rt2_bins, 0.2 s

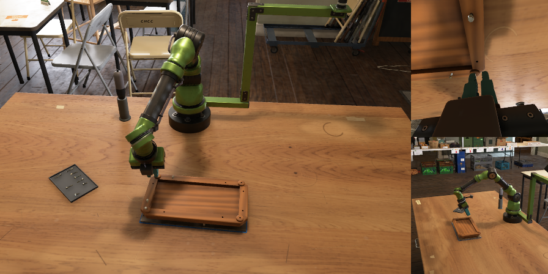R 382 -79 74, -39 1 -92, 5 -100 -3, 11. Camera 1165 121 830, -79 -4 -61, -6 100 1

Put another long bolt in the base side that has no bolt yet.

0 123 92 124 129 92 103 225
